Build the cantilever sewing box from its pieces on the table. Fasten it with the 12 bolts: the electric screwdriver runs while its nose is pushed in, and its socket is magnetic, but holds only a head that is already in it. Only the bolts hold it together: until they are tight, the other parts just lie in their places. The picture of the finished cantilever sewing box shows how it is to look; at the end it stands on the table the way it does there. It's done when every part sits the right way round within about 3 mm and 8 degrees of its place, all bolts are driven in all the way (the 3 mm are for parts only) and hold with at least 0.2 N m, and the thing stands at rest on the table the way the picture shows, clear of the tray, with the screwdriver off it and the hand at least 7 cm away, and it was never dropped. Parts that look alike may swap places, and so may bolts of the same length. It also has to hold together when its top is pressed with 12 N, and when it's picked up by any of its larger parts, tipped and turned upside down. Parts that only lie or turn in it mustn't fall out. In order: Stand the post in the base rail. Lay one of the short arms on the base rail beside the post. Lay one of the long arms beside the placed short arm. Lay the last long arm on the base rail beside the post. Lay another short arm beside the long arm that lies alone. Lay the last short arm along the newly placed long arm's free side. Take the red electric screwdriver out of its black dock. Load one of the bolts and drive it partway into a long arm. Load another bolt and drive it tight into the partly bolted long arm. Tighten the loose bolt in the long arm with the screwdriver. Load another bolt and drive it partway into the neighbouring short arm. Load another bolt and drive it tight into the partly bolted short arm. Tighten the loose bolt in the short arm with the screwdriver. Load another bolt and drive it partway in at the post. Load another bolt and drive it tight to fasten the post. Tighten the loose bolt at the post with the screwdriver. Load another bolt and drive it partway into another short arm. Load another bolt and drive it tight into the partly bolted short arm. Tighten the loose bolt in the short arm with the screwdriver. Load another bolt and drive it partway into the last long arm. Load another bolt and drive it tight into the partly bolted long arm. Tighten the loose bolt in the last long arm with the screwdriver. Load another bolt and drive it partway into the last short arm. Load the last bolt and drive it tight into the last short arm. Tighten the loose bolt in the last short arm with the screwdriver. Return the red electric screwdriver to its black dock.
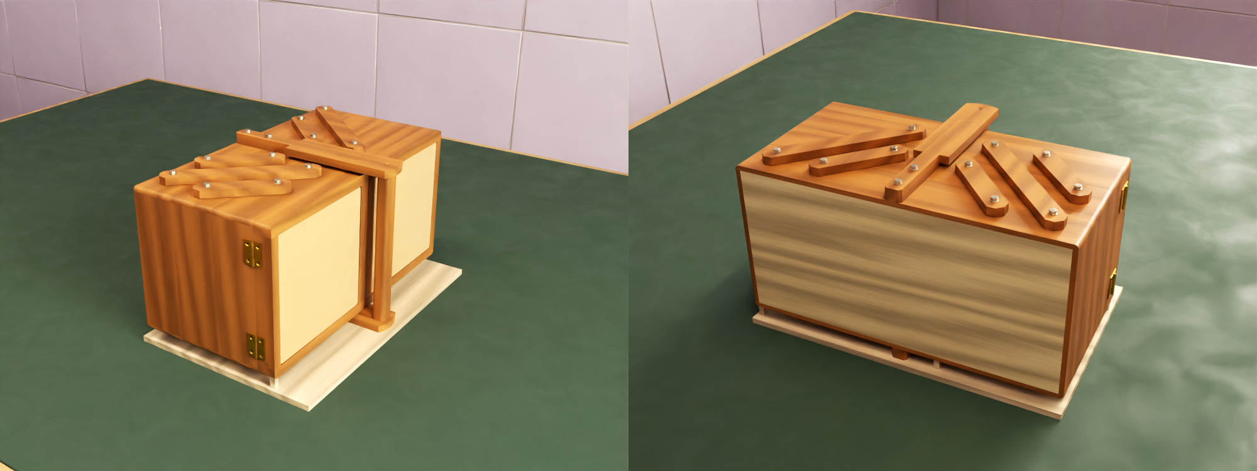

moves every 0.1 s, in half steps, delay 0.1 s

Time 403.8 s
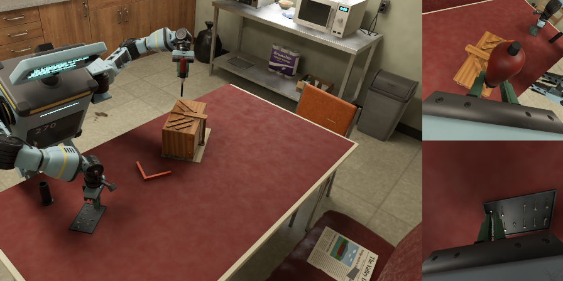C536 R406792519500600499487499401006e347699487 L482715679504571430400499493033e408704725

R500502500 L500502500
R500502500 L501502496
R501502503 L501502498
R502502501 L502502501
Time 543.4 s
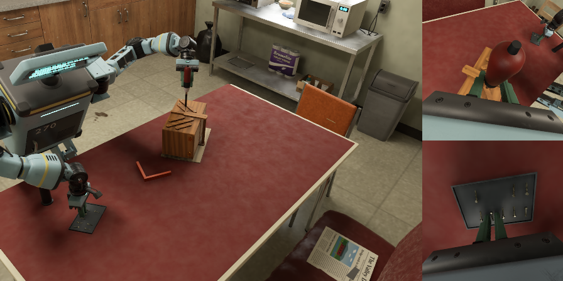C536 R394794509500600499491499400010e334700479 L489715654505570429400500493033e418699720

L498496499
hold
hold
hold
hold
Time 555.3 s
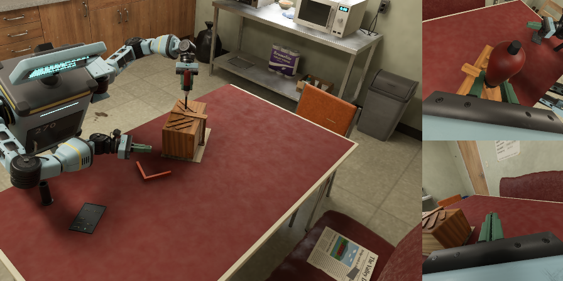C536 R457743559599510507507500400002e356726495 L489720654505570428400500493033e416699721

L501506498
L500500500
L502498501
hold
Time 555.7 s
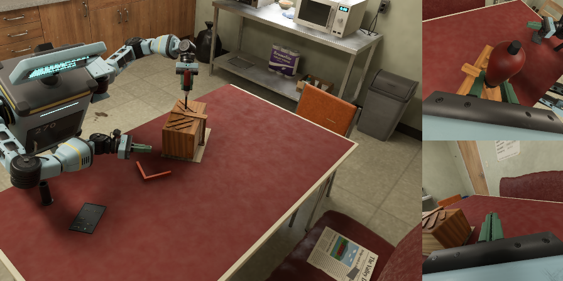C536 R457743559599510507507500400002e356726495 L489720654505570428400500493033e416699721

hold
hold
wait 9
L500506500
L500508500
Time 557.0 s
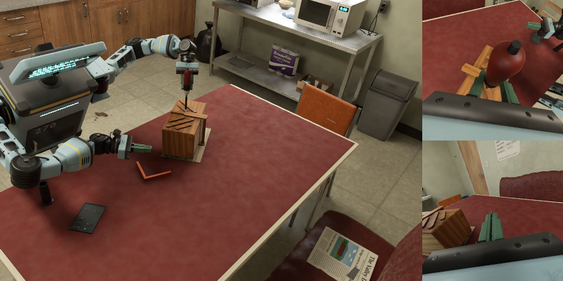C536 R457743559599510507507500400002e356726495 L489720654505570428400500493033e417699721

L500508500
L500508500
L502508501
L502508501
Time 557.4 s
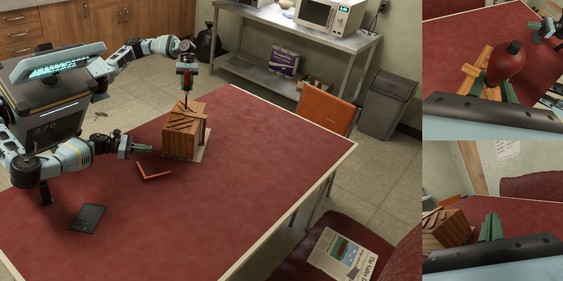C536 R457743559599510507507500400002e356726495 L489720654505569428400500493033e416699721

L500508500
L501508498
L501508498
hold
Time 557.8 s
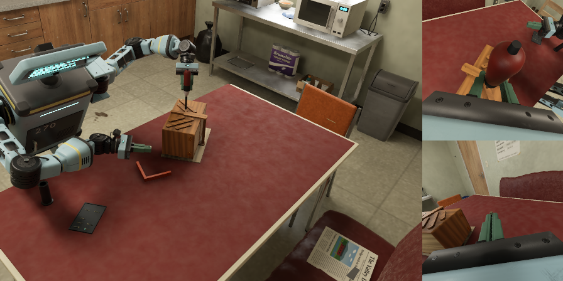C536 R457743559599510507507500400002e356726495 L489720654505569428400500493033e416699721

L500508500
L498508499
hold
L500508500
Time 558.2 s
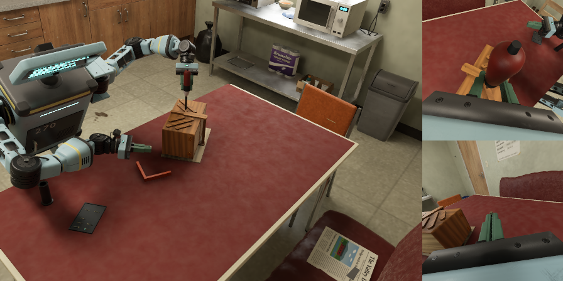C536 R457743559599510507507500400002e356726495 L489721654505569428400501493033e416699721

hold
L501508498
L501508498
hold
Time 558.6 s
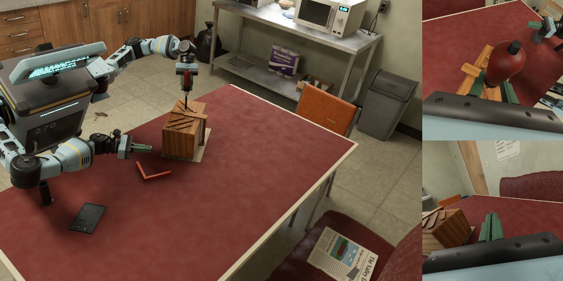C536 R457743559599510507507500400002e356726495 L489721654505569428400501493033e416699721

hold
hold
L503508499
hold
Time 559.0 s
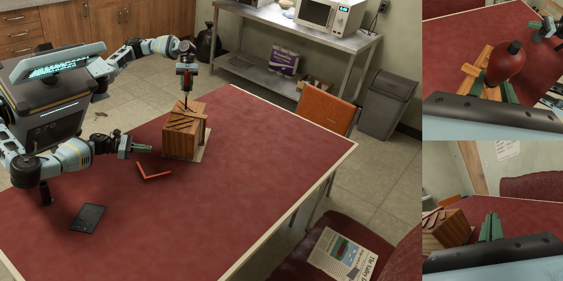C536 R457743559599510507507500400002e356726495 L489721654505570428400500493033e416699721

hold
hold
hold
hold
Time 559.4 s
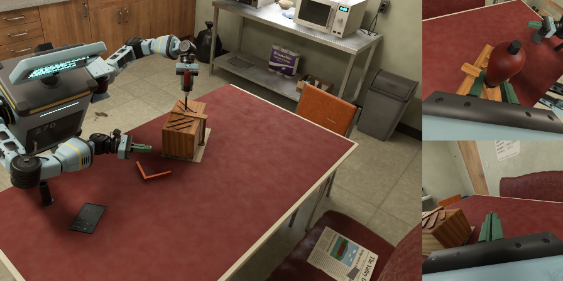C536 R457743559599510507507500400002e356726495 L489721654505570428400500493033e416699721

hold
hold
hold
hold
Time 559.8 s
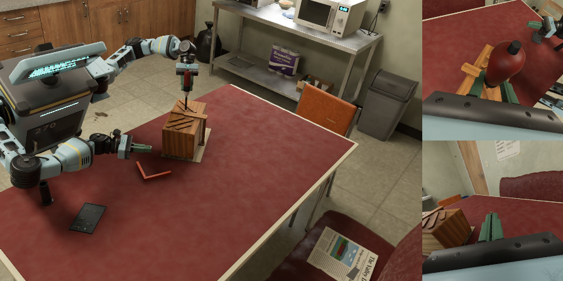C536 R457743559599510507507500400002e356726495 L489721654505570428400500493033e416699721

L500508500
hold
hold
hold
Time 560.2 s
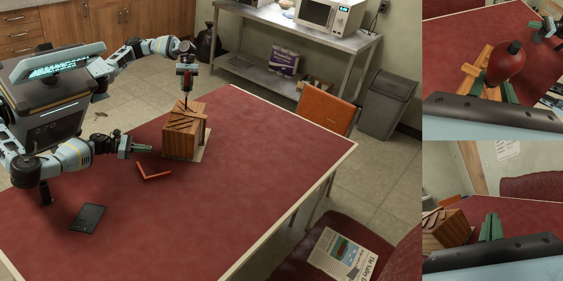C536 R457743559599510507507500400002e356726495 L489721654505569428400500493033e416699721

hold
hold
L501508498
hold
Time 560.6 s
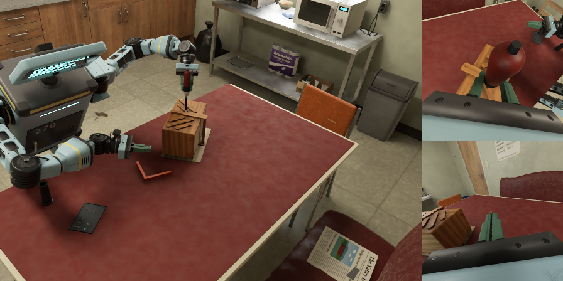C536 R457743559599510507507500400002e356726495 L489721654505570428400500493033e416699721

hold
L501506498
hold
hold
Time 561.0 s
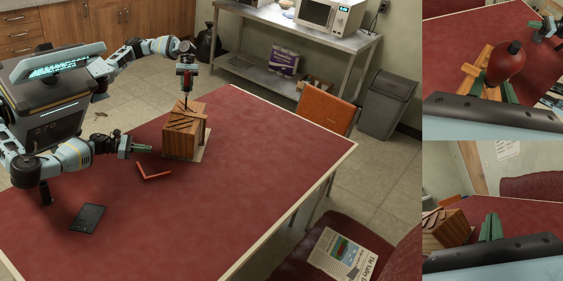C536 R457743559599510507507500400002e356726495 L489721654505570428400500493033e416699721

hold
L501508498
hold
L501508498
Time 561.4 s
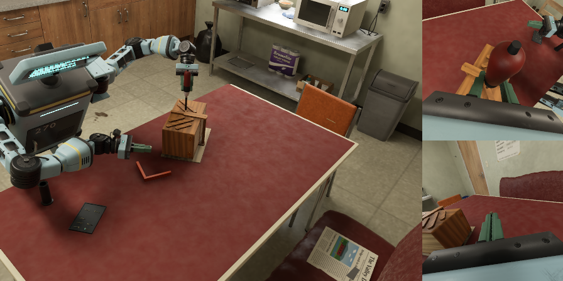C536 R457743559599510507507500400002e356726495 L489721654505570429400500493033e416699721

hold
hold
hold
hold
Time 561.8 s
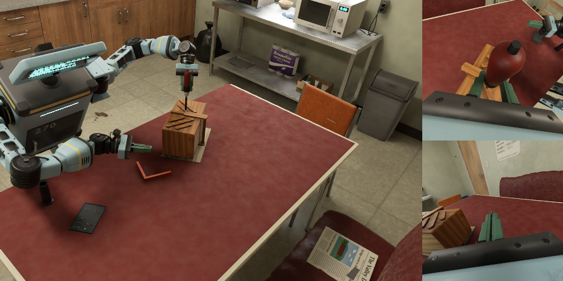C536 R457743559599510507507500400002e356726495 L489721654505570429400500493033e416699721

hold
hold
hold
hold
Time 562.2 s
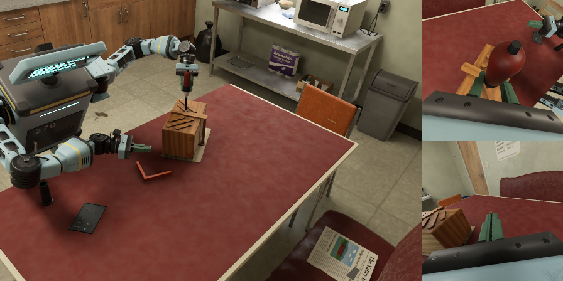C536 R457743559599510507507500400002e356726495 L489721654505570429400500493033e416699721

hold
hold
hold
hold
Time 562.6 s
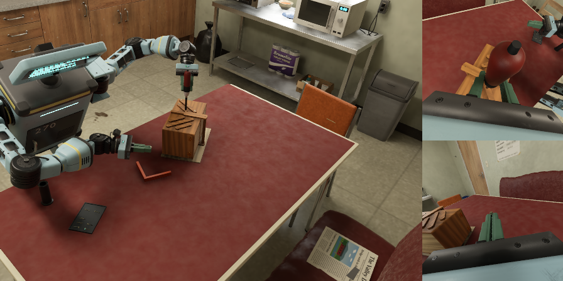C536 R457743559599510507507500400002e356726495 L489721654505570429400500493033e416699721

hold
hold
L501504498
L501494498
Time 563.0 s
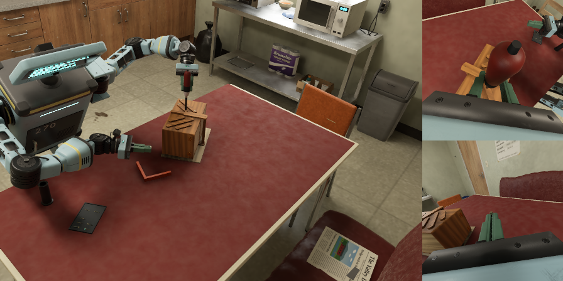C536 R457743559599510507507500400002e356726495 L489721654505570429400500493033e416699721

L500484500
L495470507
L487458518
L471468538
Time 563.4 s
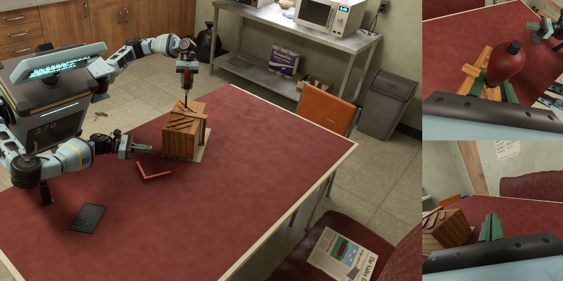C536 R458743559599510507507500400002e356726495 L489717655505570429400500493033e417699721

L463484552
L465502553
L472514541
L484516520
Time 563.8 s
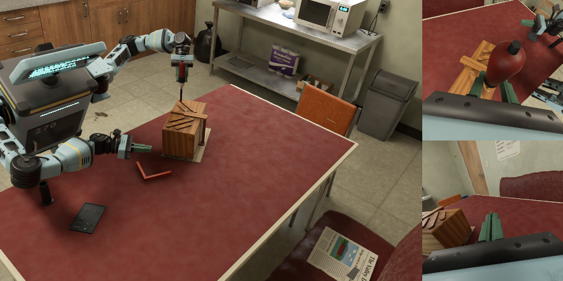C536 R457743559599510507507500400002e356726495 L481715665505570428400500493033e408698724

L493514506
L497508501
L498504499
L498504499
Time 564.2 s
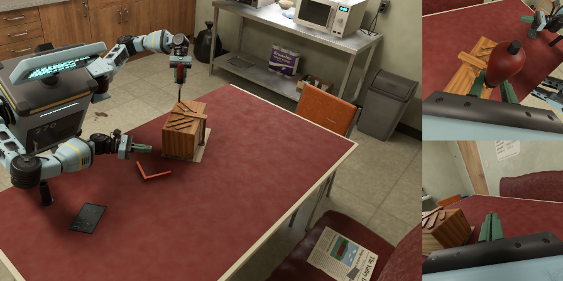C536 R457743559599510507507500400002e356726495 L480718667505570429400500493033e405698725

L498504499
L500504500
L500504500
L499506502
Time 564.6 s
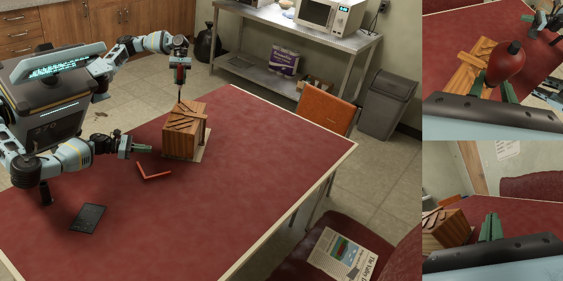C536 R457743559599510507507500400002e356726495 L480719667505570429400500493033e404699725

L499504502
L500504500
L503504499
L502506501
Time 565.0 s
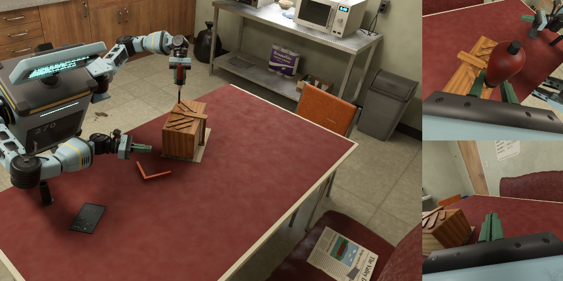C536 R457743559599510507507500400002e356726495 L480719667505569428400500493033e404699725

hold
L498504499
L499504497
L500504496
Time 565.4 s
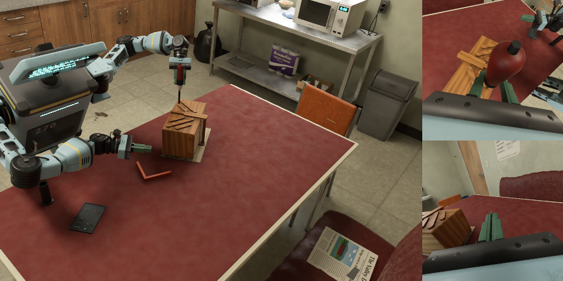C536 R457743559599510507507500400002e356726495 L479720667505570428400500493033e404699725

L501506496
L501510498
L500512500
hold
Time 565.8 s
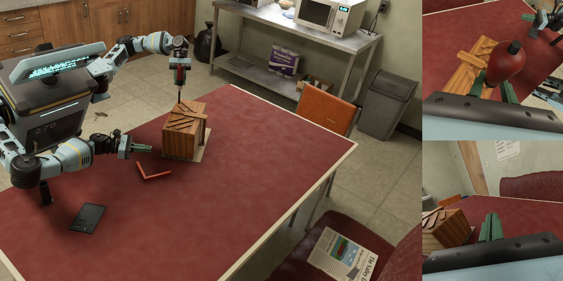C536 R457743559599510507507500400002e356726495 L480720667505570429400500493033e404699725

hold
L501510498
hold
hold
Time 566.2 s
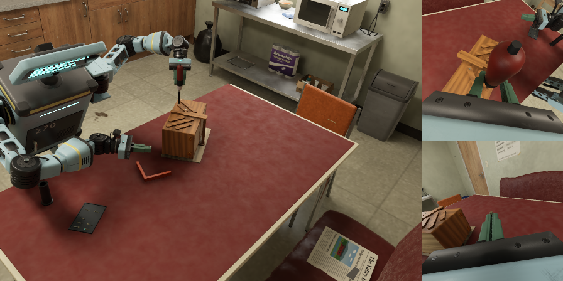C536 R457743559599510507507500400002e356726495 L479720667505570428400500493033e404699725

L503508499
hold
hold
L501510498
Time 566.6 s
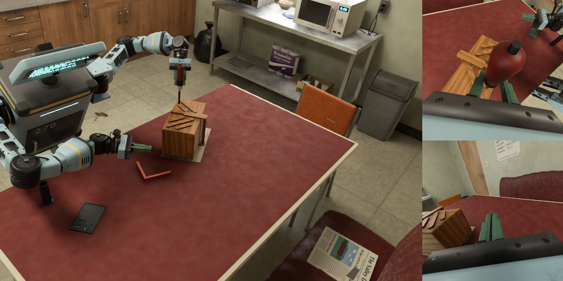C536 R457743559599510507507500400002e356726495 L480720667505570428400500493033e404699725

hold
L501508498
L501508498
hold
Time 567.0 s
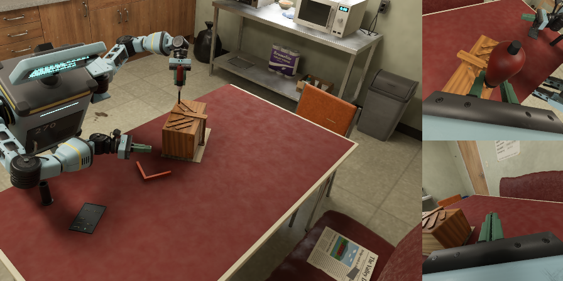C536 R457743559599510507507500400002e356726495 L480721667505570428400500493033e404699725

L498508499
hold
hold
L501508498
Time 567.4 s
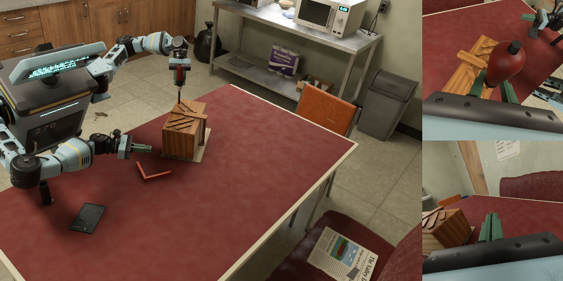C536 R457743559599510507507500400002e356726495 L479721667505569428400501493033e404699725

hold
hold
hold
hold
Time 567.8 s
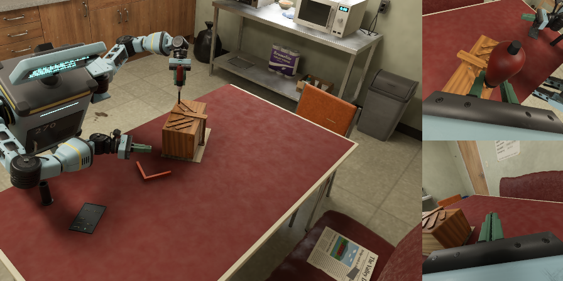C536 R457743559599510507507500400002e356726495 L479721667505569428400501493033e404699725

hold
L502508501
hold
hold
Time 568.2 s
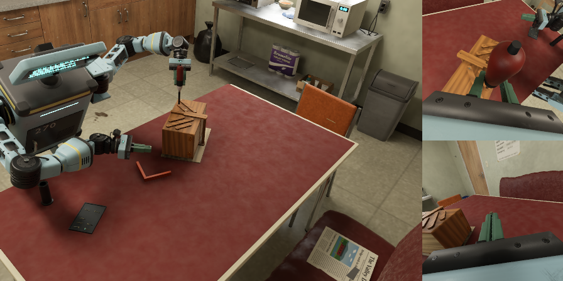C536 R457743559599510507507500400002e356726495 L479721667505569428400500493033e404699725

hold
hold
L500508500
hold
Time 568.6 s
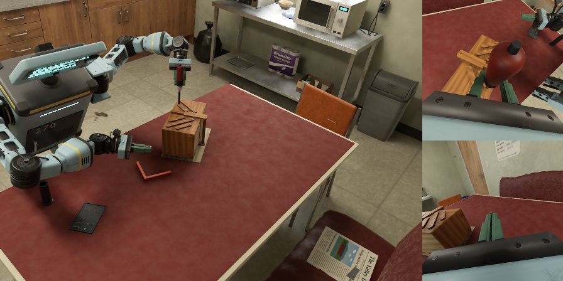C536 R457743559599510507507500400002e356726495 L480721667505569428400500493033e404699725

L501508498
hold
hold
hold
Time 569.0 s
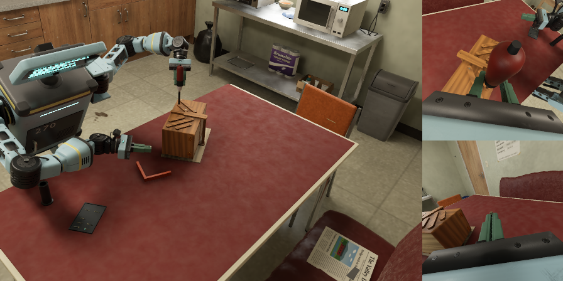C536 R457743559599510507507500400002e356726495 L479721667505569428400500493033e404699725

hold
hold
L500508500
hold
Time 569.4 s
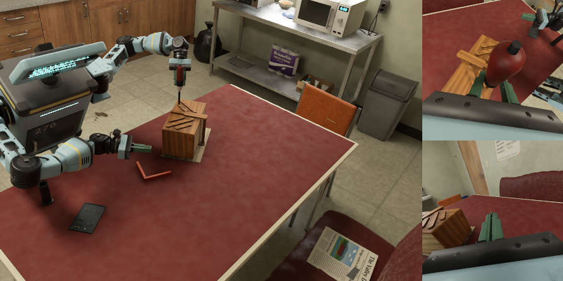C536 R457743559599510507507500400002e356726495 L479721667505569428400500493033e404699725

hold
L501508498
hold
hold
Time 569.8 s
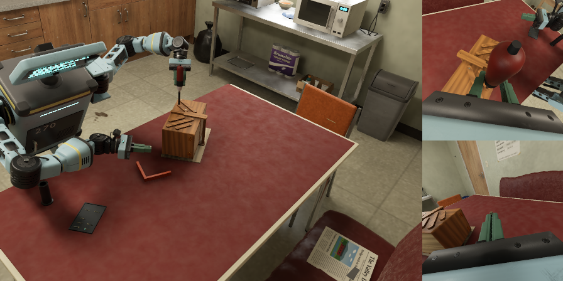C536 R457743559599510507507500400002e356726495 L479721667505569428400500493033e404699725

L500508500
hold
L501508498
hold
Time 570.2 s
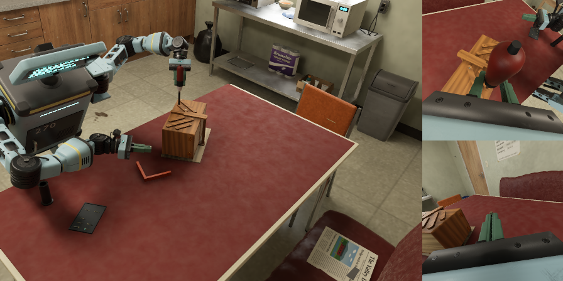C536 R457743559599510507507500400002e356726495 L480721667506569428400500492033e404699725

hold
hold
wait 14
L501504498
L501494498
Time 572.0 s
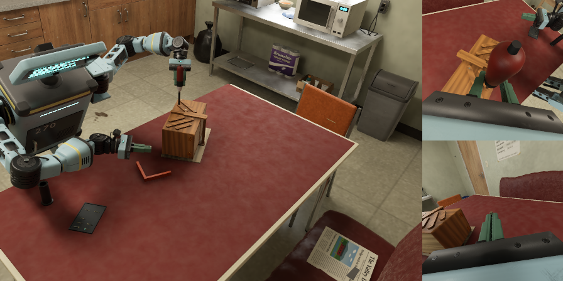C536 R457743559599510507507500400002e356726495 L479721667505570428400500493033e404699725

L501484498
L501474498
L502460490500502500500
L505454470503502503500
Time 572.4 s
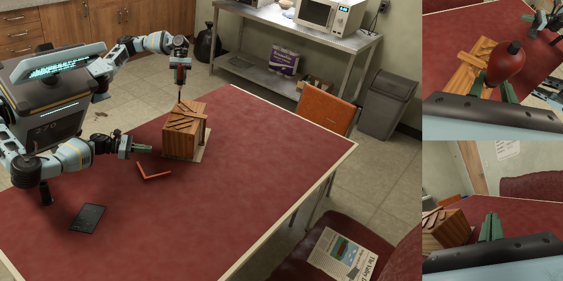C536 R458743559599510507507500400002e356726495 L480718666504570429400500493033e405699725

L512458445508504507500
L517472421510508508500
L518486406512508507500
L513490402513506505500
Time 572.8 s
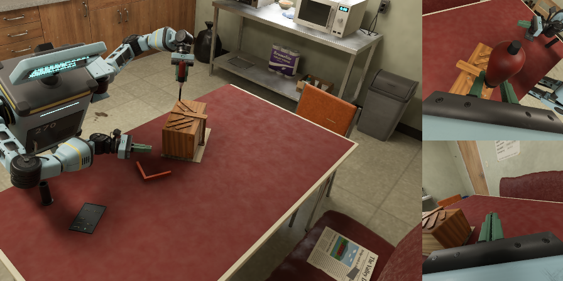C536 R457743559599510507507500400002e356726495 L482710655499574433400496497033e416696720

L504492403511506504500
L496490402510504502500
L495492400509504499500
L497492401507502498500
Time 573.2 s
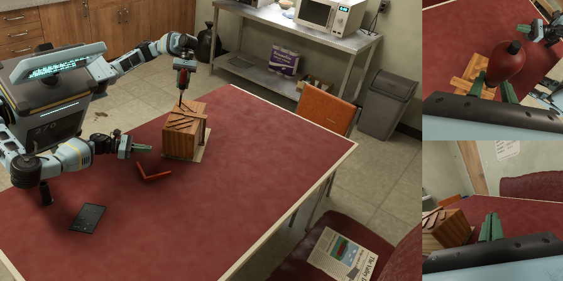C536 R457743559599510507507500400002e356726495 L484708634494580441400493501033e435700710

L495494400505500498500e596574397
L491490398504500495500e577548397
L484488396502500494500
L473488396500500496500
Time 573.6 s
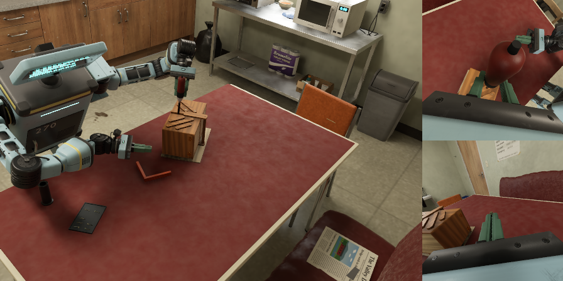C536 R458743559599510507507500400002e356726495 L483707612495583445400495501033e454714689

L467488400496498494500
L464488403494496493500
L461486406491496495500
L458484407489496496500
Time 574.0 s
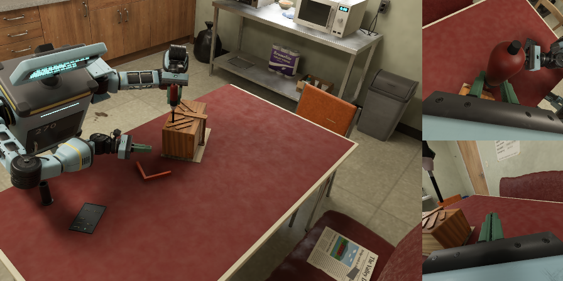C536 R457743559599510507507500400002e356726495 L476705589500583444400499499033e463717671

L457484411486496497500
L451484415484496498500
L446490422483496500500e507502453
L445502430482496502500
